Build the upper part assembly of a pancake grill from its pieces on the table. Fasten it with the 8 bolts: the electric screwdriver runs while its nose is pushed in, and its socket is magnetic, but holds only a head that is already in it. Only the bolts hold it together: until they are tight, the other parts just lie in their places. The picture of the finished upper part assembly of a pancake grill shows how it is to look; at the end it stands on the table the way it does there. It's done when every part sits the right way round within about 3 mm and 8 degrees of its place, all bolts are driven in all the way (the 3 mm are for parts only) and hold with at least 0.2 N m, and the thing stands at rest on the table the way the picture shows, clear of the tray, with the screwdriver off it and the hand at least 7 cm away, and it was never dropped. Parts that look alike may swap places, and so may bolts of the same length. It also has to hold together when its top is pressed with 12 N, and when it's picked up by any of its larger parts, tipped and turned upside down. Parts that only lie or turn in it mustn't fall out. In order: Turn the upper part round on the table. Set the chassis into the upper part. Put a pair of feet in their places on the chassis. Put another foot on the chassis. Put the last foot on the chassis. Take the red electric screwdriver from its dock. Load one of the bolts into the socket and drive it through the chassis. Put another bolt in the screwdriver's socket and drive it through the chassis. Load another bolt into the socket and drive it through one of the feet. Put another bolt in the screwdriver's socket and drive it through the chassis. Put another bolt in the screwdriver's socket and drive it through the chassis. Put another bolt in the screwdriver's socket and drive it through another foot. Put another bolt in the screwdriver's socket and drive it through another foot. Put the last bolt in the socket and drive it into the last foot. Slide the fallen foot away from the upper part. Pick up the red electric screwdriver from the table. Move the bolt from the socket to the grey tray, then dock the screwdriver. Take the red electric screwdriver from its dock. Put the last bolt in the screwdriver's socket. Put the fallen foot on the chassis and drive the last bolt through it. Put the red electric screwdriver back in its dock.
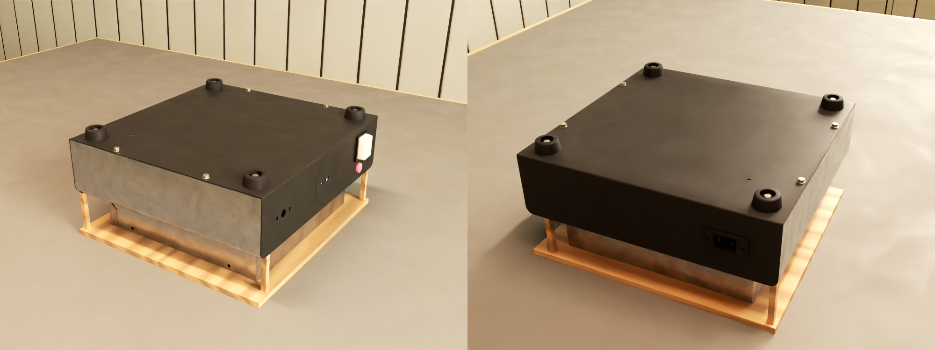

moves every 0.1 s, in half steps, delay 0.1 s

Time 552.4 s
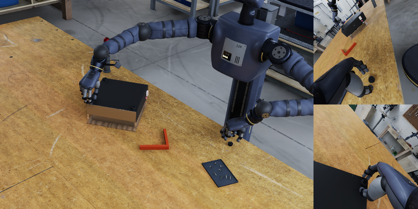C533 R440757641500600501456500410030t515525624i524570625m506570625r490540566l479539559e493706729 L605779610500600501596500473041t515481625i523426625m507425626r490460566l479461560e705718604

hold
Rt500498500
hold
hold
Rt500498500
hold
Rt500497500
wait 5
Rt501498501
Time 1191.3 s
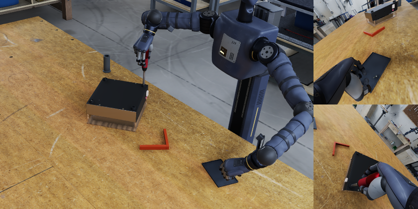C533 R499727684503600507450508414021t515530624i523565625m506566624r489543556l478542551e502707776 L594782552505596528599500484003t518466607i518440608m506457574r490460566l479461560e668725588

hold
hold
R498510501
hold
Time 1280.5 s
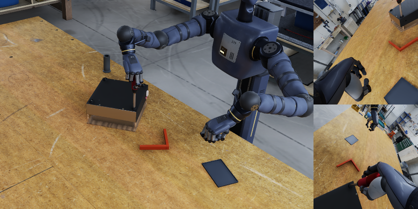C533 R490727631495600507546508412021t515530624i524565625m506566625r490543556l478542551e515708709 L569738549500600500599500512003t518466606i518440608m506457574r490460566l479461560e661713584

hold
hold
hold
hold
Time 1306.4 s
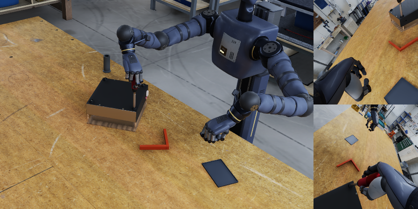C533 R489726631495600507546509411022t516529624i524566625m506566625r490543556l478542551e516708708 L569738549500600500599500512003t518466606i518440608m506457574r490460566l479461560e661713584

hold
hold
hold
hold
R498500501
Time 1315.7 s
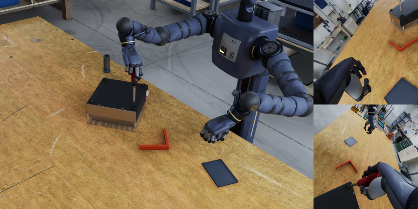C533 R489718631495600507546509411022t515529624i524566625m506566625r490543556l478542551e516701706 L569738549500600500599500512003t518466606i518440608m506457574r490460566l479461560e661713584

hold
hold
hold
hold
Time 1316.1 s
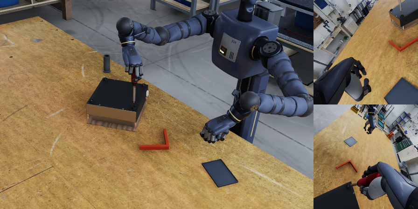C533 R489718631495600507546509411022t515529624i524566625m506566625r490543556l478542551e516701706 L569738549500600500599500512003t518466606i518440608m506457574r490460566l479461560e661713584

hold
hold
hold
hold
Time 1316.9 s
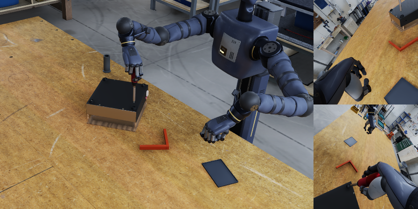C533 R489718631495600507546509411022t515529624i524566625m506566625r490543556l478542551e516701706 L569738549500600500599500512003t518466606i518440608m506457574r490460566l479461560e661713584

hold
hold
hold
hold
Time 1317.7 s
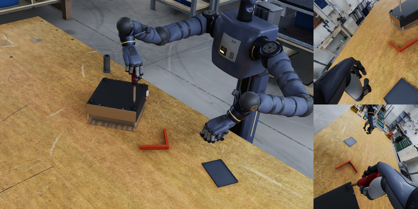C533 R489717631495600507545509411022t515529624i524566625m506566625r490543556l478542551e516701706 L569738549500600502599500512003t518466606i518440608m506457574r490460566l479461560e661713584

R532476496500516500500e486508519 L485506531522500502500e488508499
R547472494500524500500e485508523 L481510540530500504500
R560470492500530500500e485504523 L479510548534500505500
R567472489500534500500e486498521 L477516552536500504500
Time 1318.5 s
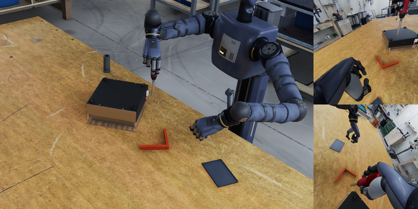C533 R512706628497600509506509401022t515529624i524566625m506566625r490543556l478542551e511700713 L560743569495589545599500512003t518466606i518440608m506457574r490460566l479461560e655719584

R572468489498536499500e507464489 L477512554536500504500
R567478489501534498500e509458490 L479518554536500504500
R559476489501530498500e509450490 L477516552536500506500
R543480493500522500500e511458491 L477516554536500506500
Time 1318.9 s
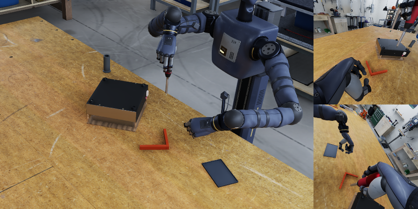C533 R527701626499600509480509402022t515529624i524566625m506566625r490543556l478542551e512692712 L555746581492574567599500512003t518466606i518440608m506457574r490460566l479461560e652725586

R530484496500514500500 L474514555536500506500
R516492500500508500500e505484495 L474518557536500504500
R507492498500504500500 L475516553534500503500
L477520554534500503500
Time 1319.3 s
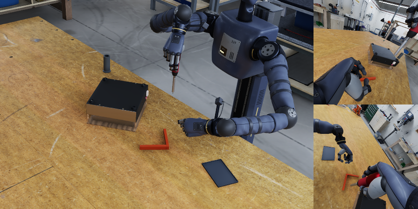C533 R532698625500600509471509405022t515529624i524566625m506566625r490543556l478542551e514686710 L549748594490553584599500512003t518466606i518440608m506457574r490460566l479461560e649732588

L476520556536500504500
L474518555536498504500
L474518557536500506500
L474518557536500506500
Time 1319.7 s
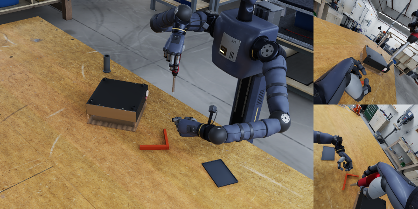C533 R533698624500600509471509405022t515529624i524566625m506566625r490543556l478542551e514686710 L544751606488529595599500512003t518466606i518440608m506457574r490460566l479461560e646741593

L476520556536500504500
L476520556536500504500e485544533
L476520556534500503500
L479518552530500504500
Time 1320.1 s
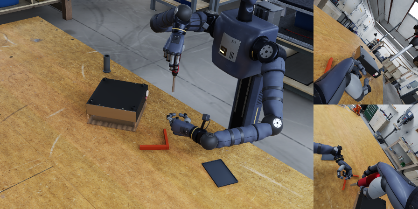C533 R532698625500600509471509405022t515529624i524566625m506566625r490543556l478542551e514686710 L538755618488503599599500512003t518466606i518440608m506457574r490460566l479461560e642751601

L483512545528498504500
L487508532520498501500
L492504521512500501500
L497502512506500502500
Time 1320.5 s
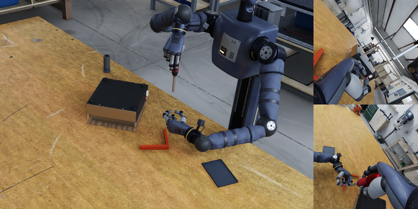C533 R533698625500600509471509405022t515529624i524566625m506566625r490543556l478542551e514686710 L535756626488485598599499512003t518466606i518440608m506457574r490460566l479461560e639759608

hold
L500500500
hold
hold
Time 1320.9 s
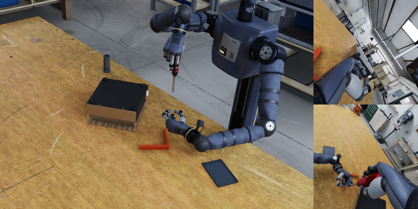C533 R533698624500600509471509405022t515529624i524566625m506566625r490543556l478542551e514686710 L534757627488483598599500512003t518466606i518440608m506457574r490460566l479461560e639760609

hold
hold
hold
hold
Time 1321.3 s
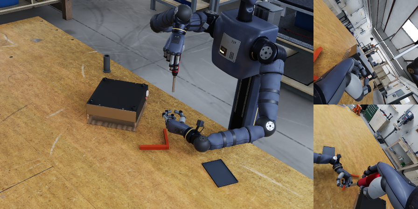C533 R533698624500600509471509405022t515529624i524566625m506566625r490543556l478542551e514686710 L534757627488483598599500512003t518466606i518440608m506457574r490460566l479461560e639760609

hold
hold
hold
hold
hold
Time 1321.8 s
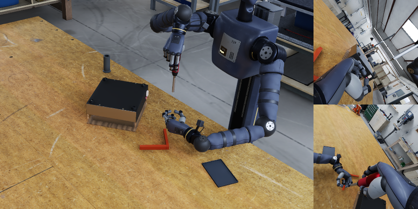C533 R533698624500600509471509405022t515529624i524566625m506566625r490543556l478542551e514686710 L534757627488483598599500512003t518466606i518440608m506457574r490460566l479461560e639760609

hold
hold
hold
hold
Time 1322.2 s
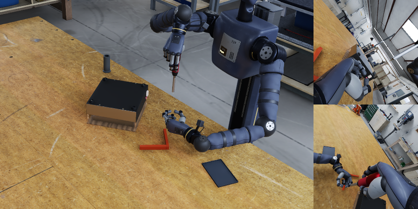C533 R533698624500600509471509405022t515529624i524566625m506566625r490543556l478542551e514686710 L534757627488483598599500512003t518466606i518440608m506457574r490460566l479461560e639760609

hold
hold
hold
hold
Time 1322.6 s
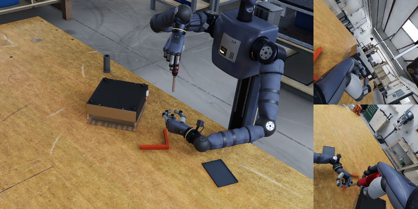C533 R533698624500600509471509405022t515529624i524566625m506566625r490543556l478542551e514686710 L534757627488483598599500512003t518466606i518440608m506457574r490460566l479461560e639760609

hold
hold
hold
hold
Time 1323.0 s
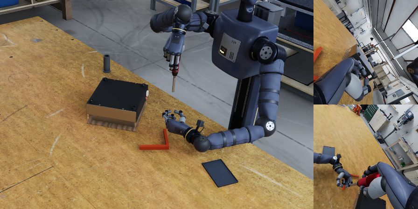C533 R533698624500600509471509405022t515529624i524566625m506566625r490543556l478542551e514686710 L534757627488483598599500512003t518466606i518440608m506457574r490460566l479461560e639760609

hold
hold
hold
hold
hold
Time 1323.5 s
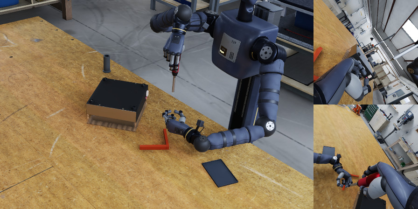C533 R533698624500600509471509405022t515529624i524566625m506566625r490543556l478542551e514686710 L534757627488483598599500512003t518466606i518440608m506457574r490460566l479461560e639760609

hold
hold
hold
hold
hold
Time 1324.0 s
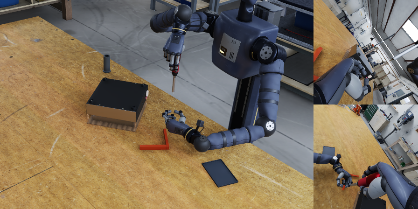C533 R533698624500600509471509405022t515529624i524566625m506566625r490543556l478542551e514686710 L534757627488483598599500512003t518466606i518440608m506457574r490460566l479461560e639760609

hold
hold
hold
hold
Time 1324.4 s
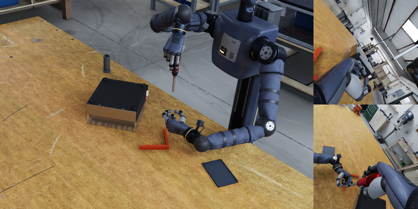C533 R533698624500600509471509405022t515529624i524566625m506566625r490543556l478542551e514686710 L534757627488483598599500512003t518466606i518440608m506457574r490460566l479461560e639760609

hold
R493500502i498489497
R484504504
R467512506
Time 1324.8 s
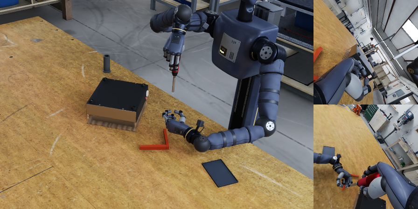C533 R532698625500600509471509405022t515529624i524566625m506566625r490543556l478542551e514686710 L534757627488483598599500512003t518466606i518440608m506457574r490460566l479461560e639760609

R452518508
R435526509
R423530510
R418532511
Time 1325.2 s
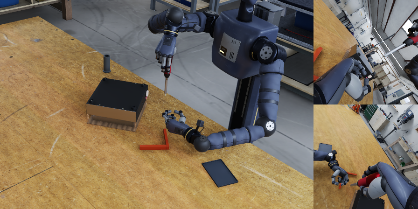C533 R522703626500600509471509405022t515529624i523566625m506566625r490543556l478542551e511689714 L534757627488483598599500512003t518466606i518440608m506457574r490460566l479461560e639760609

R418534513
R418534513
R420532511
R427530509e491510518
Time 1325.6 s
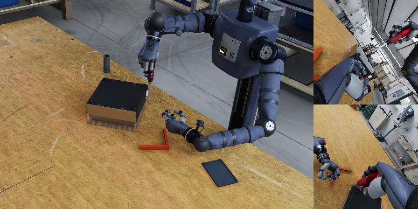C533 R504710628500600510471509405022t515529624i523566625m506566625r490543556l478542551e508694719 L534757627488483598599500512003t518466606i518440608m506457574r490460566l479461560e639760609

R436530507 Le498498499
R452528508
R471526507
R487514503
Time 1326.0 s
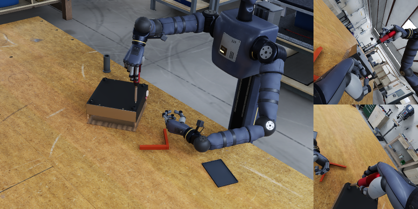C533 R491718630501600510471509405022t515529624i523566625m506566625r490543556l478542551e507698721 L534757627488483598599500512003t518466606i518440608m506457574r490460566l479461560e639760609

R497510503
R501504502
hold
hold
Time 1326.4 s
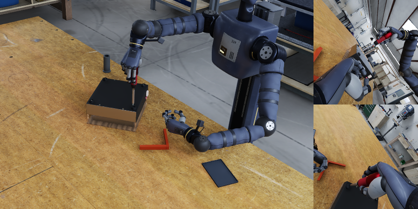C533 R489720630500600509471509405022t515529624i523566625m506566625r490543556l478542551e506699722 L534757627488483598599500512003t518466606i518440608m506457574r490460566l479461560e639759609

hold
R502498501
hold
hold
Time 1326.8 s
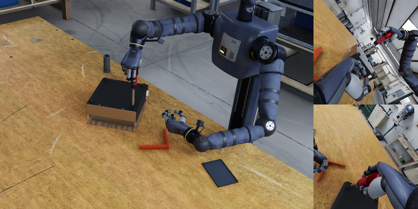C533 R489721630500600509471509405022t515529624i523566625m506566625r490543556l478542551e506699722 L534757627488483598599500512003t518466606i518440608m506457574r490460566l479461560e639759609

hold
hold
hold
hold
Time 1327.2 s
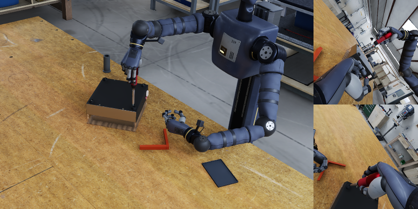C533 R489721630500600509471509405022t515529624i523566625m506566625r490543556l478542551e506699722 L534757627488483598599500512003t518466606i518440608m506457574r490460566l479461560e639759609

hold
hold
hold
hold
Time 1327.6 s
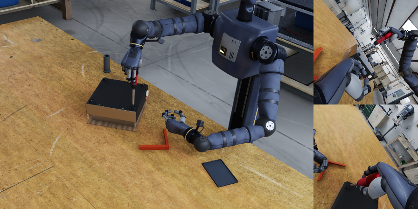C533 R489721630500600509471509405022t515529624i523566625m506566625r490543556l478542551e506699722 L534757627488483598599500512003t518466606i518440608m506457574r490460566l479461560e639759609

hold
hold
hold
hold
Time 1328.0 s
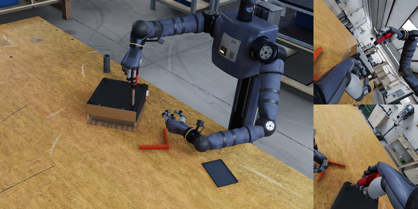C533 R489721630500600509471509405022t515529624i523566625m506566625r490543556l478542551e506699722 L534757627488483598599500512003t518466606i518440608m506457574r490460566l479461560e639759609

hold
hold
hold
hold
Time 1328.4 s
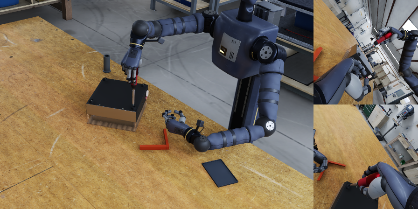C533 R489721630500600509471509405022t515529624i523566625m506566625r490543556l478542551e506699722 L534757627488483598599500512003t518466606i518440608m506457574r490460566l479461560e639759609

hold
hold
hold
hold
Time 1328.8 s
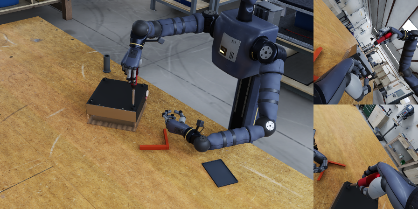C533 R489721630500600509471509405022t515529624i523566625m506566625r490543556l478542551e506699722 L534757627488483598599500512003t518466606i518440608m506457574r490460566l479461560e639759609

hold
hold
hold
hold
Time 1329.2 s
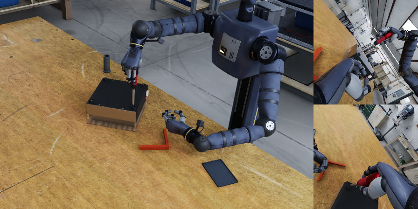C533 R489721630500600509471509405022t515529624i523566625m506566625r490543556l478542551e506699722 L534757627488483598599500512003t518466606i518440608m506457574r490460566l479461560e639759609

hold
hold
hold
hold
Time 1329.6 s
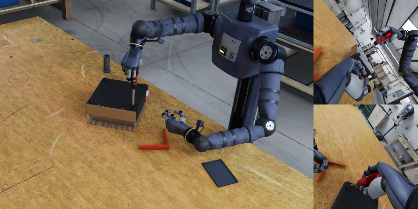C533 R489721630500600509471509405022t515529624i523566625m506566625r490543556l478542551e506699722 L534757627488483598599500512003t518466606i518440608m506457574r490460566l479461560e639759609

hold
hold
hold
hold
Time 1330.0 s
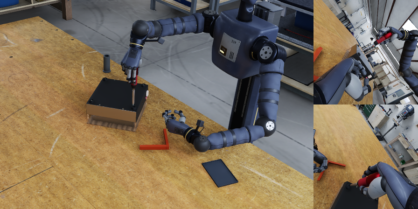C533 R489721630500600509471509405022t515529624i523566625m506566625r490543556l478542551e506699722 L534757627488483598599500512003t518466606i518440608m506457574r490460566l479461560e639759609

hold
hold
hold
hold
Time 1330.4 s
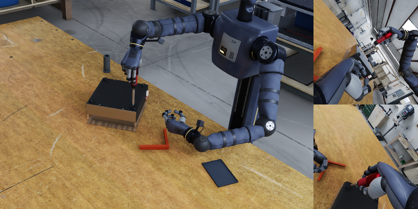C533 R489721630500600509471509405022t515529624i523566625m506566625r490543556l478542551e506699722 L534757627488483598599500512003t518466606i518440608m506457574r490460566l479461560e639759609

hold
hold
hold
hold
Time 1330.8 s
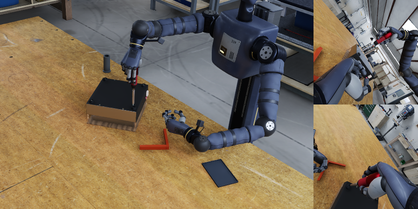C533 R489721630500600509471509405022t515529624i523566625m506566625r490543556l478542551e506699722 L534757627488483598599500512003t518466606i518440608m506457574r490460566l479461560e639759609

hold
hold
hold
hold
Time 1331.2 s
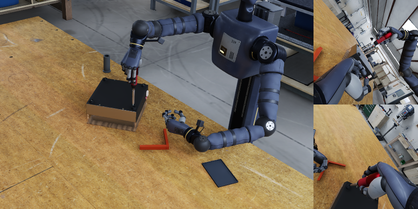C533 R489721630500600509471509405022t515529624i523566625m506566625r490543556l478542551e506699722 L534757627488483598599500512003t518466606i518440608m506457574r490460566l479461560e639759609

hold
hold
Rm500491497
hold
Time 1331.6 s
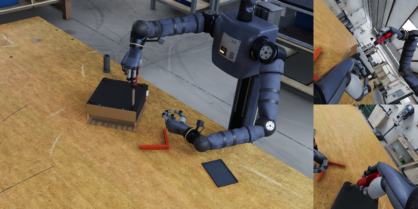C533 R489721630500600509471509405022t515529624i523566625m506566625r490543556l478542551e506699722 L534757627488483598599500512003t518466606i518440608m506457574r490460566l479461560e639759609

hold
hold
hold
hold
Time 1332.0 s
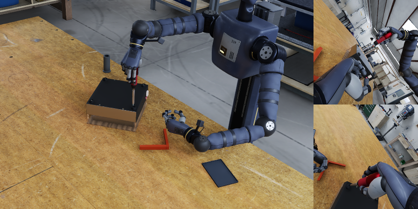C533 R489721630500600509471509405022t515529624i523566625m506566625r490543556l478542551e506699722 L534757627488483598599500512003t518466606i518440608m506457574r490460566l479461560e639759609

hold
hold
hold
hold
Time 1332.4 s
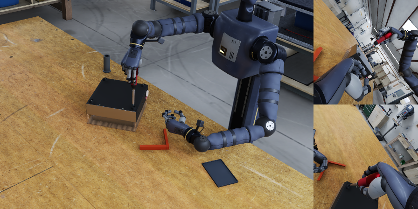C533 R489721630500600509471509405022t515529624i523566625m506566625r490543556l478542551e506699722 L534757627488483598599500512003t518466606i518440608m506457574r490460566l479461560e639759609

hold
hold
hold
hold
hold
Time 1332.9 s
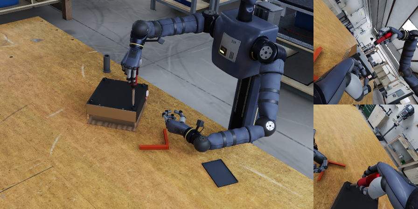C533 R489721630500600509471509405022t515529624i523566625m506566625r490543556l478542551e506699722 L534757627488483598599500512003t518466606i518440608m506457574r490460566l479461560e639759609

hold
Rm500490496
hold
hold
hold
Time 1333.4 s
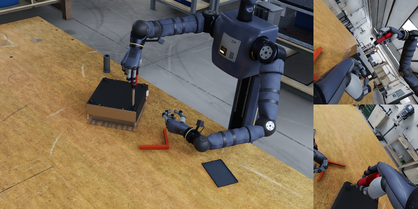C533 R489721630500600509471509405022t515529624i523566625m506566625r490543556l478542551e506699722 L534757627488483598599500512003t518466606i518440608m506457574r490460566l479461560e639759609

hold
hold
hold
hold
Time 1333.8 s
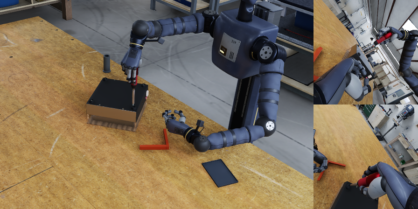C533 R489721630500600509471509405022t515529624i523566625m506566625r490543556l478542551e506699722 L534757627488483598599500512003t518466606i518440608m506457574r490460566l479461560e639759609

hold
hold
hold
hold
